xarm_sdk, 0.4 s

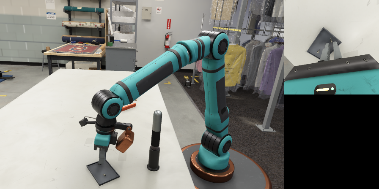R 713 325 32, 8 -2 -100, -18 -98 0, 13. Base. Camera 688 991 534, -16 -93 -34, -99 15 5
arm.set_servo_cartesian([712.8, 324.7, 32.4, 179.8, -4.8, -10.5])
arm.set_gripper_position(99)
base.move(0.0, 0.0, 0.0)

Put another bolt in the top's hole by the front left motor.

arm.set_servo_cartesian([712.6, 324.2, 17.6, 179.8, -4.8, -10.9])
